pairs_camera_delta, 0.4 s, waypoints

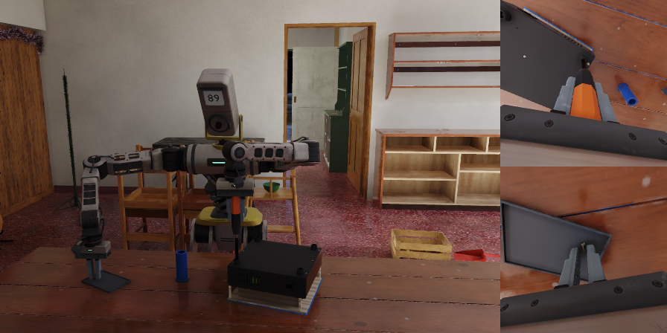R -547 385 1492, 1 98 21, -100 0 3, 12. L -43 157 1316, 1 98 21, -100 0 7, 27. Base. Camera 702, -1 -98 -21

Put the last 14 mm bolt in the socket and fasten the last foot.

R: position x=-1 y=+4 z=+2 rotation rx=+0.0 ry=-0.1 rz=+0.0 grip=-12 | L: position x=+1 y=+2 z=+0 rotation rx=-0.1 ry=+0.0 rz=+0.0 grip=-19 | base forward=+0 left=+0 turn_left=+0.0
